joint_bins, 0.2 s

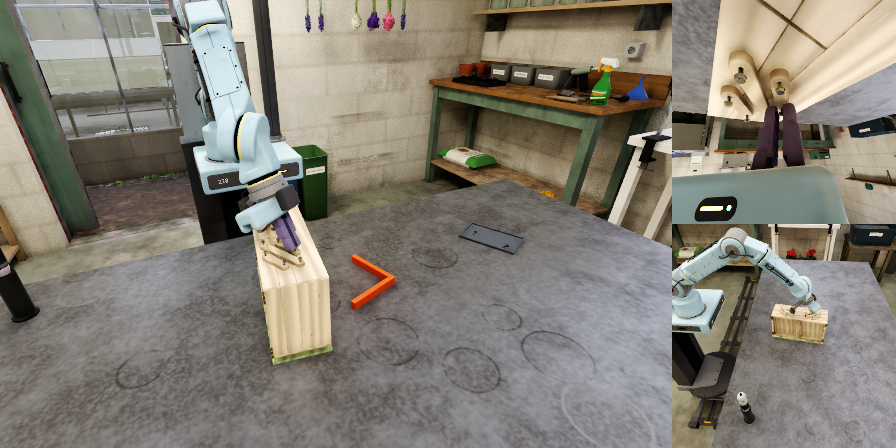R joints 8 52 8 79 10 34 -66, 741 3 192, 37 24 -90, -61 79 -4, 6. Torso joints 579. Base. Camera 1273 -138 521, -81 35 -48, 40 91 -2

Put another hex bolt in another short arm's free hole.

116 125 113 134 137 117 158 0 128 128 128 128
